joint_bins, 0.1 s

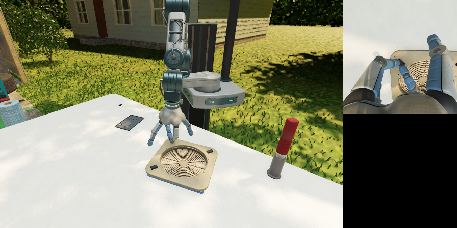R joints 88 -71 26 126 2 31 -30, 348 -264 55, -6 -1 -100, 98 20 -7, 4, tips 0 -14 157, 97 0 156, 0 10 158, -97 0 156. Torso joints 581. Base. Camera 999 -387 523, -87 17 -47, 19 98 0

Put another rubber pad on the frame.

128 128 129 128 128 127 128 0 128 128 128 128 128 128 128 128 128 128 128 128 128 128 128 128
